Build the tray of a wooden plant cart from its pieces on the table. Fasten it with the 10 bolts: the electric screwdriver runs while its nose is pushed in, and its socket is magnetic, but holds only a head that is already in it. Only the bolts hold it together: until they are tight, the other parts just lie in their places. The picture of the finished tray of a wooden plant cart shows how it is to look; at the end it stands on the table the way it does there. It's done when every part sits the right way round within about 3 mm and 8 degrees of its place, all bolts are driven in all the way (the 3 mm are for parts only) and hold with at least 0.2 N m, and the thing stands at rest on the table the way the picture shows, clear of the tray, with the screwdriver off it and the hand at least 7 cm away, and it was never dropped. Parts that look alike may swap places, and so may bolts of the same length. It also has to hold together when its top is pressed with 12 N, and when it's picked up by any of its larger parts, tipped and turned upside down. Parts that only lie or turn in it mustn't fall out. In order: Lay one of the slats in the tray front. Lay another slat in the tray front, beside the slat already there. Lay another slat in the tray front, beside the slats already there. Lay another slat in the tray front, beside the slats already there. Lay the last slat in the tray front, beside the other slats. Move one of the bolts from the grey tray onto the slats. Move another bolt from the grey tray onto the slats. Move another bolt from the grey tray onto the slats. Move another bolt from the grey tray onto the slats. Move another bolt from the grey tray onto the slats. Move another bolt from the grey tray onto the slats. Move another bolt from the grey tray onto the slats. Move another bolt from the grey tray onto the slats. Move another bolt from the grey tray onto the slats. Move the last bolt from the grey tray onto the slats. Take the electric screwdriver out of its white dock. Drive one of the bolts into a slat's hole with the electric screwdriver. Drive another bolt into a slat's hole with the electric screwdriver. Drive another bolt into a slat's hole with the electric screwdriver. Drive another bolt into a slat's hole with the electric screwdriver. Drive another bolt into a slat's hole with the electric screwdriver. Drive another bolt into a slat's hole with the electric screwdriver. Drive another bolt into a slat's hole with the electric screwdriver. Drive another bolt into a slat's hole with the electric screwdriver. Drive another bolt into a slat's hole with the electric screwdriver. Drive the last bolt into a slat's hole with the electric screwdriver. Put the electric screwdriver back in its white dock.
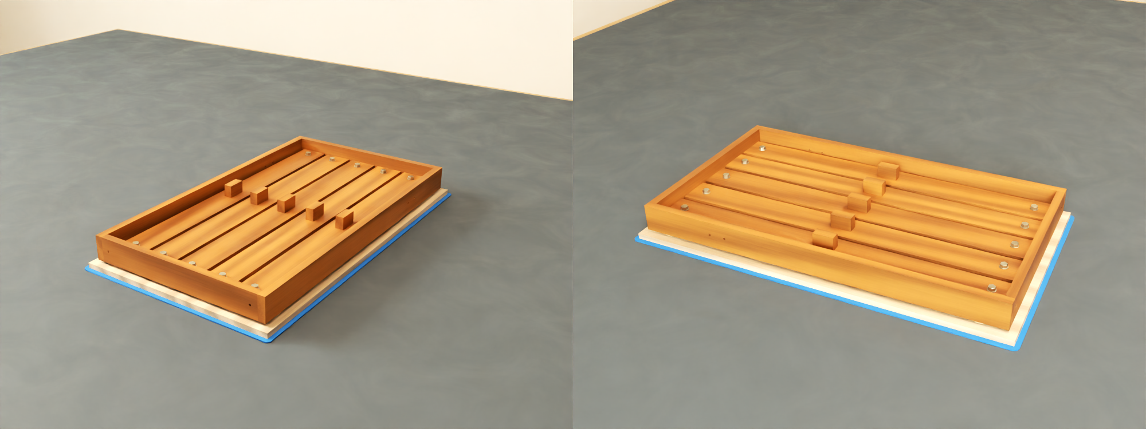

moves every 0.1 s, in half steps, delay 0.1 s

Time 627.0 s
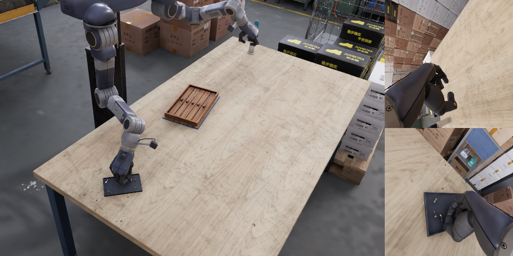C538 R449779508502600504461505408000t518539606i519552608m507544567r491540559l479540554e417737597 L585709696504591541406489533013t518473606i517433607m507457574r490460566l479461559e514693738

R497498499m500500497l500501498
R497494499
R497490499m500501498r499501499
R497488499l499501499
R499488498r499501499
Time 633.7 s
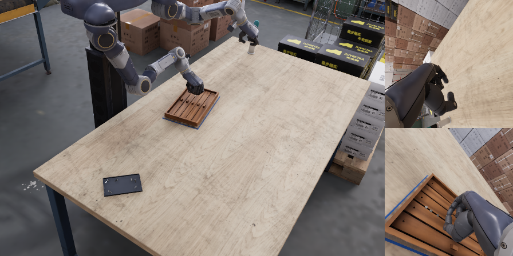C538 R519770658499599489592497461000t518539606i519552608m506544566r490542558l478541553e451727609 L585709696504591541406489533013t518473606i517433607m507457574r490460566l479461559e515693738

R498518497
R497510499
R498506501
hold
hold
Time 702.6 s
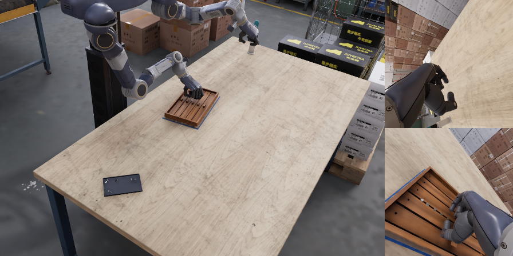C538 R517772654500599489592496462014t517527606i517567608m506544574r490540566l479539559e448730604 L585709696504591541406489533013t518473606i517433607m507457574r490460566l479461559e515693738

R502446480500506500500i500495500
R504452450500516500500i500497500
R505466421500524500500t500501500
R504480405501528497500t500502500
R501486397501530497500t500499500i500498499
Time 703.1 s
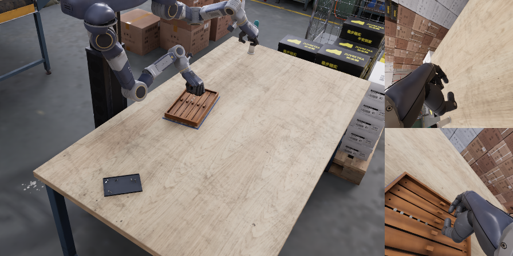C538 R519760641499599490586496450006t517532606i518561608m506544574r490540566l479539559e448730602 L585710696504591541406489533013t518473606i517433607m507457574r490460566l479461559e515693738

R497488398499530498500t500503498i501495497m500500498r500500498l500500498
R492490398499530498500t501506497i502492496m500500497r500500497
R487494397499530498500i501494497m500500497r500500497l501500497
R482496397499530498500t500499501i499504502m500500502r500500502l500500502
R478496398498530497500m500500502r500500502l500500502
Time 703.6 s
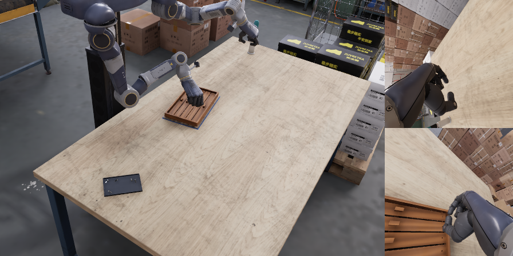C538 R517758613498600491569495427000t518538604i519554604m507544571r490540563l479539557e439734595 L585709696504591541406489533013t518473606i517433607m507457574r490460566l479461559e514693738

R475496400498528497500t499496503
R471494402499528498500m500500501
R468496402499528498500t500499501
R464500402499528498500
R461500401498528497500
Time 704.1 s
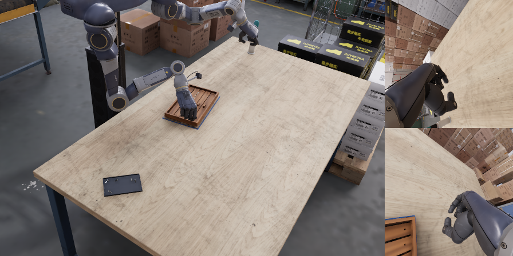C538 R510757586498600491546493412004t517533607i518561607m507544574r490540566l479539559e430736592 L585709696504591541406489533013t518473606i517433607m507457574r490460566l479461559e514693738

R460498403498528497500
R456500405497528499500
R455502406497528499500
R451502408498528497500
R449504409498526497500
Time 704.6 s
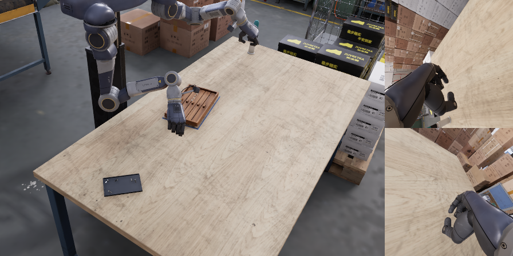C538 R499757559497600491521491403004t518533607i518561607m507544574r490540566l479539559e421737592 L585709696504591541406489533013t518473606i517433607m507457574r490460566l479461559e514693738

R446504411497526499500
R444506412497528499500
R441508414499528498500
R438510416499528498500
R434510419497528499500
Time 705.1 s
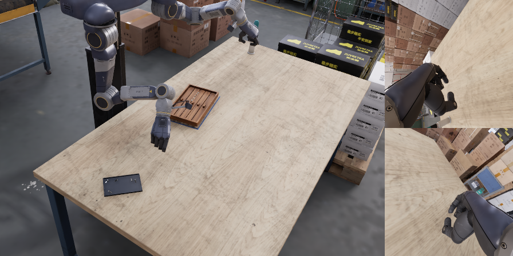C538 R484759535496599491495491401004t518533607i518561607m507544574r490540566l479539559e418737594 L585709696504591541406489533013t518473606i517433607m507457574r490460566l479461559e514693738

R431510421496528498500
R427512423496528498500
R427514426497530499500
R426516428497530499500
R423518430497528499500
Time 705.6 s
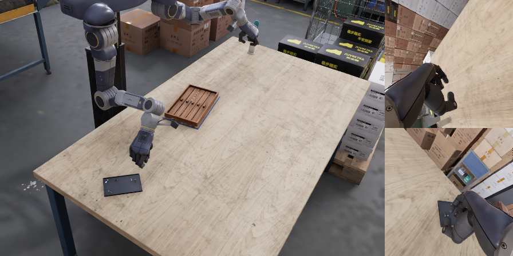C538 R465763514494599490468489406004t518533607i518561607m507544574r490540566l479539559e418737594 L585709696504591541406489533013t518473606i517433607m507457574r490460566l479461559e514693738

R421520434497530499500
R418522438496530500500
R421522446496528500500
R427520456497526499500
R439516467497522499500
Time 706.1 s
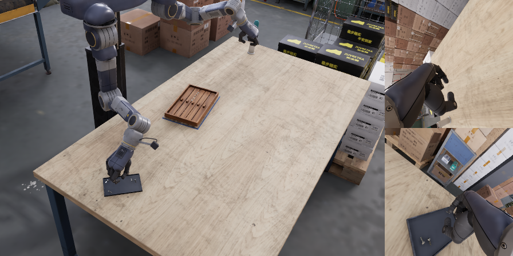C538 R443769497492599490444487418004t518533607i518561607m507544574r490540566l479539559e422737591 L585709696504591541406489533013t518473606i517433607m507457574r490460566l479461559e514693738

R457512477497514499500
R474508488498508501500
R488502496
hold
hold
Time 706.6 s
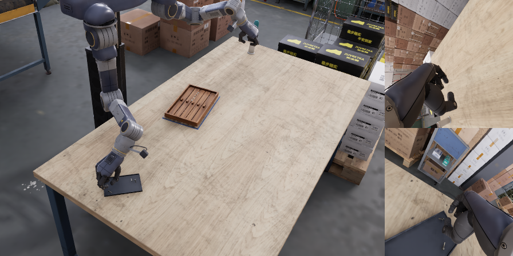C538 R435771493491599489437486424004t518533607i518561607m507544574r490540566l479539559e424737590 L585709696504591541406489533013t518473606i517433607m507457574r490460566l479461559e514693738

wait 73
R497502499
R499510498500496500500
R499520498499492498500
R497526499499490498500
R497528499500490500500
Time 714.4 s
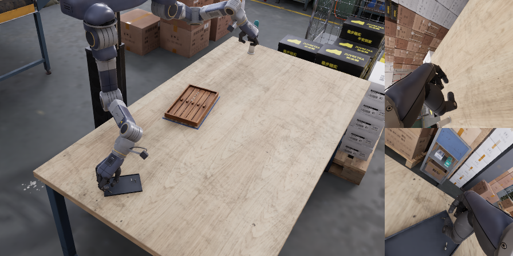C538 R436774492491599489440486422004t518533607i518561607m507544574r490540566l479539559e423737590 L585709696504591541406489533013t518473606i517433607m507457574r490460566l479461559e514693738

R497524499
R498518501
R498512501
R498508501
R498506501
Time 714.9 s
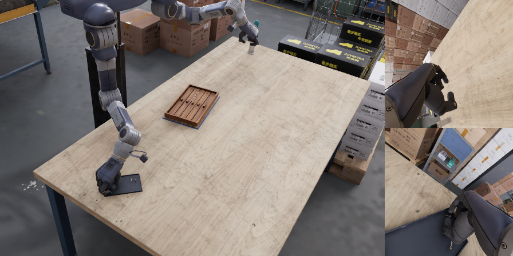C538 R436779492492599488443486419004t518533606i518561607m507544574r490540566l479539559e422737592 L585709696504591541406489533013t518473606i517433607m507457574r490460566l479461559e514693738

hold
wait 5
Rt500504501i501495500
hold
hold
Ri500495500
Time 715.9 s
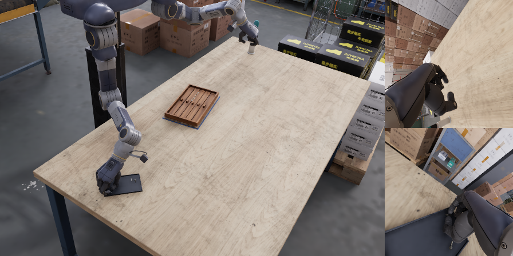C538 R436779493492599488443486419000t517537606i519557608m507544574r490540566l479539559e422737592 L585710696504591541406489533013t518473606i517433607m507457574r490460566l479461559e514693738

R497502499
Rt500501501i500496500
Rt500502501
Rt500503501i500498500
Rt500500499i500498499
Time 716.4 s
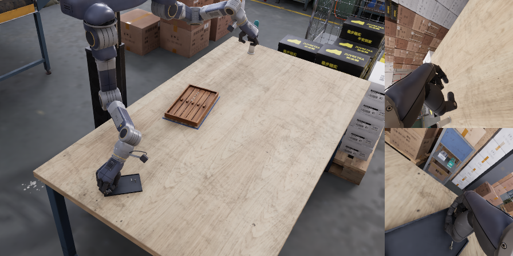C538 R436779492492599488443486419000t517539606i519553608m507544574r490540566l479539559e422737592 L585709696504591541406489533013t518473606i517433607m507457574r490460566l479461559e514693738

Rt501501498i501496497m500500498r500500498l500500498
Rm500500497r500500497
Rt501503499i501496498m500500497l501500497
Rm500500497r500500497
Rm500500497r500500497l501501498
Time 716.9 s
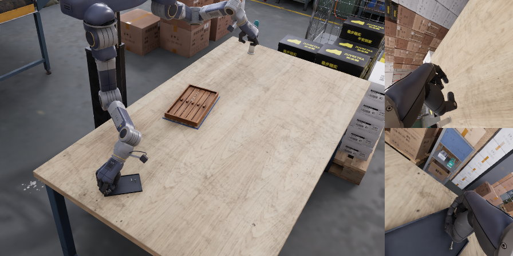C538 R436779492492599488442486419000t518539605i519552607m507544571r490540563l479539557e422737592 L585709696504591541406489533013t518473606i517433607m507457574r490460566l479461559e514693738

Rt500504498i500495498m500500497l500500498
Rt501505498i501495497m500500497r500500497l500500498
Rm500500497l500500498
R497498499t501505498m500500497r500501497l500501498
R497494499m500500497l500501498
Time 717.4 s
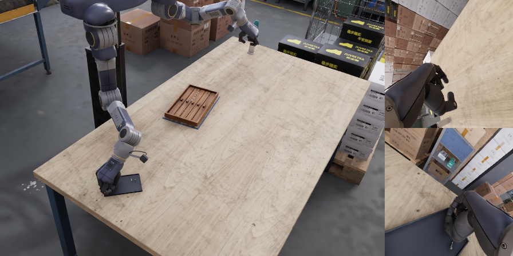C538 R436779492492599488442486419000t518539606i520552608m507544566r490540559l479540553e422737592 L585709696504591541406489533013t518473606i517433607m507457574r490460566l479461559e514693738

R499490498m500501498
R500488500m500501498r499501499l500501499
R498488501l500501499
R498488501r500501499
R497488499r500501499
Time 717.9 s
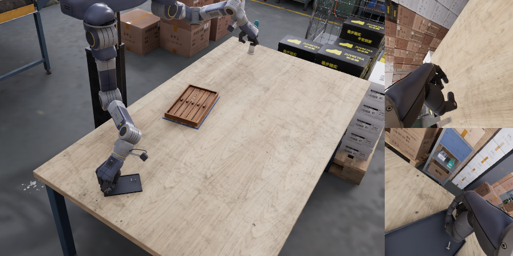C538 R436777492492599488442486420000t518539606i520552608m507545563r490542557l478542551e422737592 L585709696504591541406489533013t518473606i517433607m507457574r490460566l479461559e514693738

R497490499
Rr500501499
hold
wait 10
Rt501505497
hold
